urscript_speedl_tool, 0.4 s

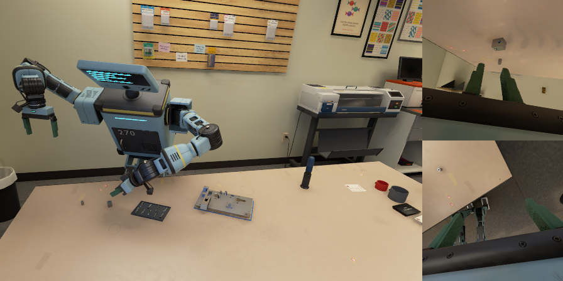R -722 439 1024, 0 100 0, -100 0 7, 110. L -374 651 918, -76 63 16, -21 0 -98, 30. Base. Camera 731, 3 38 92, 100 -7 0

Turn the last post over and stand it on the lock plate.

speedl(in_tool([0.000, 0.000, 0.000, 0.00, 0.00, 0.00]), a=5) # right
rq_move(0) # right
speedl(in_tool([-0.109, 0.055, 0.186, 0.07, 0.00, 0.05]), a=5) # left
rq_move(186) # left
set_base([0.000, 0.000, 0.000])
